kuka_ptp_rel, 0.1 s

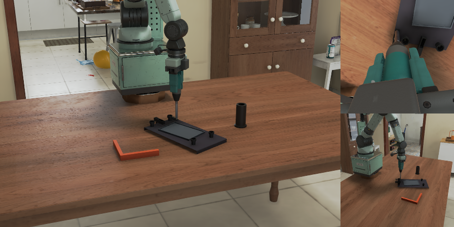R joints 11 35 26 131 -40 22 3, 349 38 147, -1 0 -100, 71 -70 -1, 37. Camera 1975 -529 685, -89 30 -35, 32 95 -1

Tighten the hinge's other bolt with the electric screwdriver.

PTP_REL {A1 0.84, A2 -1.10, A3 0.84, A4 0.75, A5 0.71, A6 0.36, A7 -0.60}
GRIP(0.0)
